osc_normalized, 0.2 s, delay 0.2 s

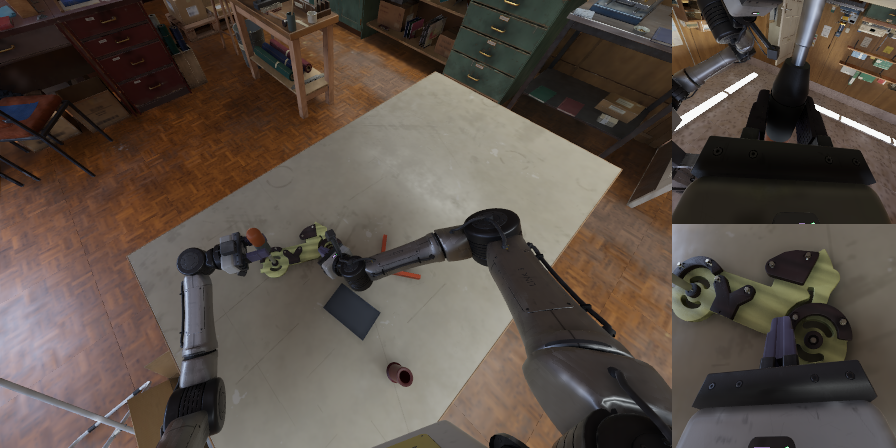R 493 -51 31, 70 39 -60, 48 -88 0, 0. L 510 113 158, 0 -100 3, 100 0 0, 35. Base. Head -16 62. Camera 223 -18 738, 45 -13 -88, -27 -96 0

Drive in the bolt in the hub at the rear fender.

[0.000, 0.000, 0.000, 0.000, 0.000, 0.000, 0.99, -0.001, -0.007, 0.000, 0.000, 0.000, 0.000, 1.00, 0.000, 0.000, 0.000, 0.000, 0.000]
